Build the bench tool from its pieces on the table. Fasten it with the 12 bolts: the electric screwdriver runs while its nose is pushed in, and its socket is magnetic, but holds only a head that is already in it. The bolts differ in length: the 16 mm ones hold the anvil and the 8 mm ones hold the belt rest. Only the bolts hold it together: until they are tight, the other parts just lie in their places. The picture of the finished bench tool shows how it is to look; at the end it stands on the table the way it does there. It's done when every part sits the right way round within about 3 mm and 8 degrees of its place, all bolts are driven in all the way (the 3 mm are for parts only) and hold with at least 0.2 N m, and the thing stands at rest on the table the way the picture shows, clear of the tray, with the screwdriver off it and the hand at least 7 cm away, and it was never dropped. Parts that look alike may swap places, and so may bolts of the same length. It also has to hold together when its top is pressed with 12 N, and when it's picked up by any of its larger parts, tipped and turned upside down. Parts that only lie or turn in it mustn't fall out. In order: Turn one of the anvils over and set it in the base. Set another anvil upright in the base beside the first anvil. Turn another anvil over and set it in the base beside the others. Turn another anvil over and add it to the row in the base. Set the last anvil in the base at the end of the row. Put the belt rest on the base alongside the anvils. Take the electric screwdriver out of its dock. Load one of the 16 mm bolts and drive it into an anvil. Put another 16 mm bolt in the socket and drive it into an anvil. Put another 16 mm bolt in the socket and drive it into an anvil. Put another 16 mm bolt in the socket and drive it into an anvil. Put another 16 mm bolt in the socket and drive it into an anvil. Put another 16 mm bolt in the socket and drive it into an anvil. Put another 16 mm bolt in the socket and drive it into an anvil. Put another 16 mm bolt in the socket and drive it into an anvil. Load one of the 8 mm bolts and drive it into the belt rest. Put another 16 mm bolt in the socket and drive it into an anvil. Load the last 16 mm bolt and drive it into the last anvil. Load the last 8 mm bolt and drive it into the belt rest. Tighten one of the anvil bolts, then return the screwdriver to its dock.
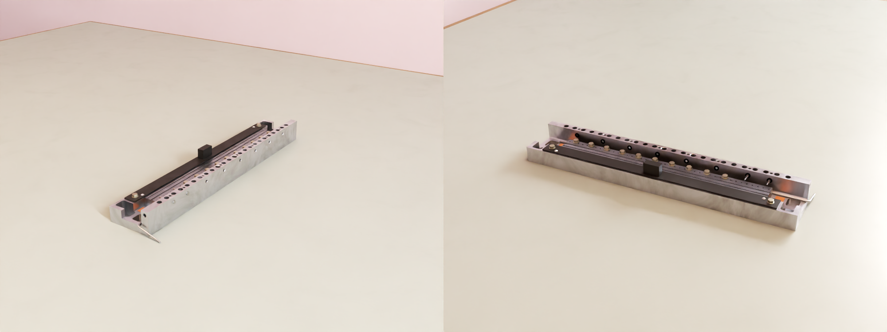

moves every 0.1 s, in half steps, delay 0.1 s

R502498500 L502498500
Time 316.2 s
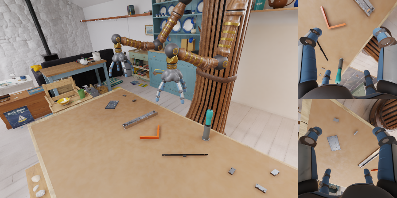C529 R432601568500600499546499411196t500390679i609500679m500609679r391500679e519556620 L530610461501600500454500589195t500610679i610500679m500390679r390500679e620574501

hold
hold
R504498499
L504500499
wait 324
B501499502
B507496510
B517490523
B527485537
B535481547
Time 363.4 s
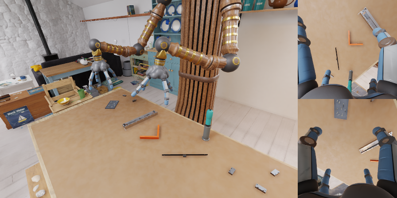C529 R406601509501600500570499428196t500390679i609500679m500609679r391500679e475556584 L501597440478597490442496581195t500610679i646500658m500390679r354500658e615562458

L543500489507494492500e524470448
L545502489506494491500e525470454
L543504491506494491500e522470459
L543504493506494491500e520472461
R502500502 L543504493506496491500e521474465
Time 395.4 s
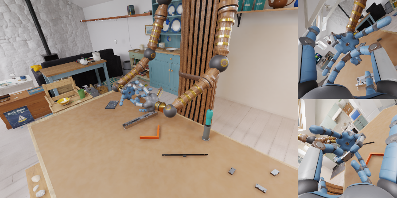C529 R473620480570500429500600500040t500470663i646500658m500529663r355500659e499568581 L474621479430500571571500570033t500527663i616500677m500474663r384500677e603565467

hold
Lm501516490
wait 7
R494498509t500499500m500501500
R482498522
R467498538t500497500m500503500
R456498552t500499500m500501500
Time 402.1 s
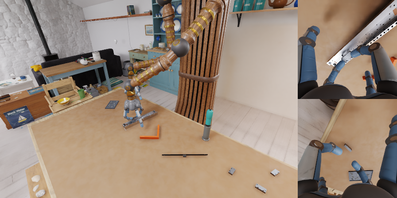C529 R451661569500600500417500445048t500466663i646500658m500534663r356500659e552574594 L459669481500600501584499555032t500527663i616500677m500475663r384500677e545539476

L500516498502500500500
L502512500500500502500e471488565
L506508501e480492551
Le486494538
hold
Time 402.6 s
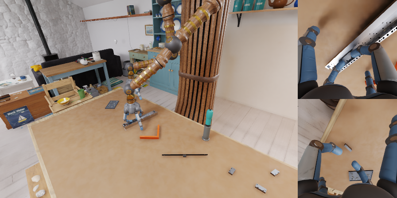C529 R451662569500600500417500445048t500466663i646500658m500534663r356500659e552574594 L458674481500600503584499555032t500527663i616500677m500475663r384500677e537536492

hold
hold
hold
hold
hold
hold
hold
hold
hold
Lt500489493
hold
hold
hold
hold
hold
hold
hold
hold
hold
hold
hold
hold
hold
hold
hold
hold
hold
hold
hold
hold
hold
hold
hold
hold
hold
hold
hold
hold
hold
hold
hold
hold
hold
hold
hold
hold
hold
hold
hold
hold
hold
hold
hold
hold
Lm499514491
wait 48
L504494501t500489492e510506471
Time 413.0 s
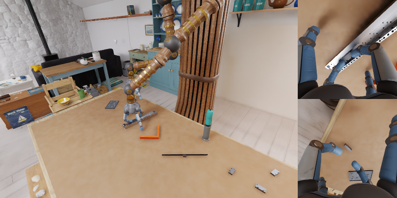C529 R451662569500600500417500445048t500466663i646500658m500534663r356500659e552574594 L458674480500600503584499555032t500527663i616500677m500475663r384500677e536536494

L506488501498500500500
L508480500
L509474502498500500500
L509472502t500489493
L506474501498500500500e515504474
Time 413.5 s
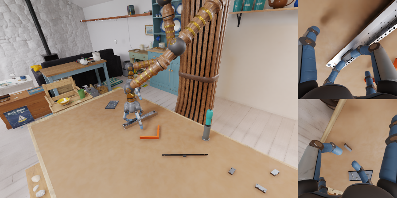C529 R451661569500600500417500445048t500466663i646500658m500534663r356500659e552574594 L458671481500600501584500555032t500527663i616500677m500475663r384500677e543538479

L504484499
hold
hold
L504496499
hold
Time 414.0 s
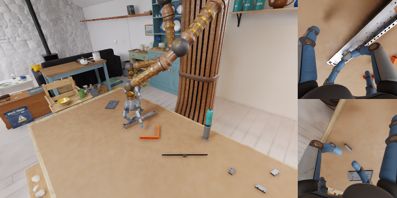C529 R451662569500600500417500445048t500466663i646500658m500534663r356500659e552574594 L459668481500600500584500555032t500526663i616500677m500475663r384500677e545539475

hold
L504498501m500515490
hold
hold
Re492502512
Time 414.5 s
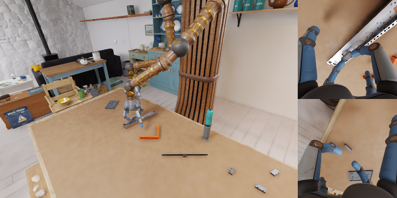C529 R451662569500600500417500445048t500466663i646500658m500534663r356500659e552574594 L459668481500600500584500555032t500526663i616500677m500475663r384500677e546539475

hold
Re490502519
hold
Re490500519
Lt500490493
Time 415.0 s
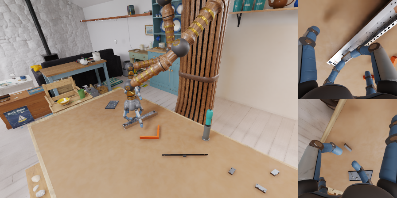C529 R451661569500600500417500445048t500466663i646500658m500534663r356500659e551574597 L459668481500600500584500555032t500526663i616500677m500475663r384500677e546539475

Re490502519
hold
Re489500517
hold
Re489500517
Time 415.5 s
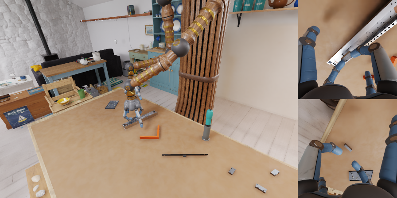C529 R451661569500600500417500445048t500466663i646500658m500534663r356500659e549574602 L459668481500600500584500555032t500526663i616500677m500475663r384500677e546539475

Re488500519
Re489500517
Re489500515
Re489500515
Re489500515
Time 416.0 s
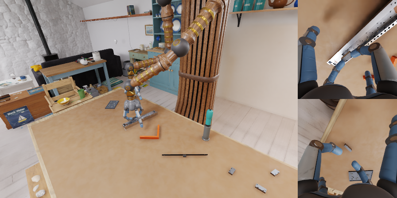C529 R451662569500600500417500445048t500466663i646500658m500534663r356500659e547574607 L459668481500600500584500555032t500526663i616500677m500475663r384500677e546539475

Re489500515
Re489500515
Re489498515
Re487498515
Re487498517
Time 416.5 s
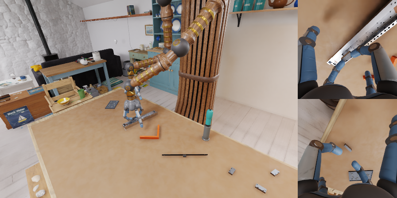C529 R451661569500600500417500445048t500466663i646500658m500534663r356500659e545574612 L459668481500600500584500555032t500526663i616500677m500475663r384500677e546539475

Re487500517
Re487498517
Re487498517 Lm500515489
Re485498517
Re485498517
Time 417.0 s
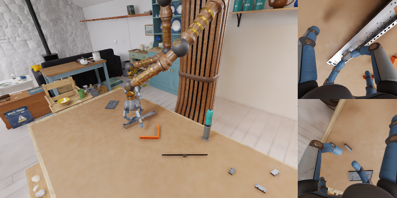C529 R451662569500600500417500445048t500466663i646500658m500534663r356500659e542573618 L459668481500600500584500555032t500526663i616500677m500475663r384500677e546539475

Re483496518
Re484496520
Re482496520
Re480496523
Re480494523
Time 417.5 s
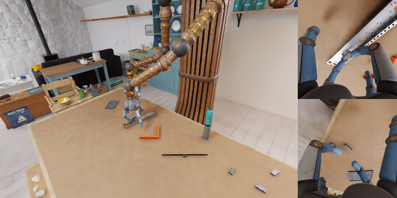C529 R451662569500600500417500445048t500466663i646500658m500534663r356500659e538572624 L459668481500600500584500555032t500526663i616500677m500475663r384500677e546539475

Re478492523
Re476492523
Re475492526
Re475492526
Re473490526
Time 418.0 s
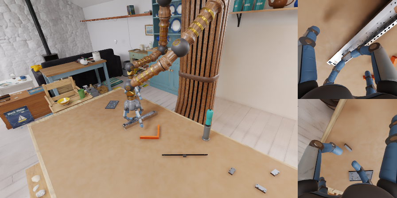C529 R451662569500600500417500445048t500466663i646500658m500534663r356500659e532570632 L459668481500600500584500555032t500526663i616500677m500475663r384500677e546539475

Re469488527
Re467486527
Re467486527
Re465486526 Lt500490494m500516489
Re463484526
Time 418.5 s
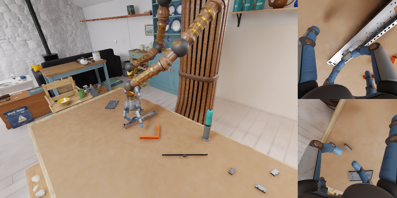C529 R451662569500600500417500445048t500466663i646500658m500534663r356500659e524566640 L459668481500600500584500555032t500526663i616500677m500475663r384500677e546539475

Re461482527
Re458480525 Lt500490493
Re456478524
Re456478524
Re456476522
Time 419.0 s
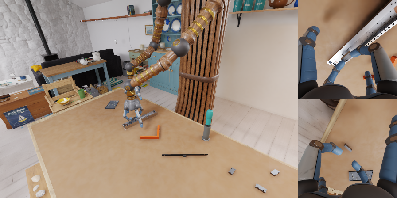C529 R451662569500600500417500445048t500466663i646500658m500534663r356500659e513561647 L459668481500600500584500555032t500527664i616500677m500475663r384500677e546539475

Re453476520
Re451474519
Re450472517
Re450470513
Re449470511
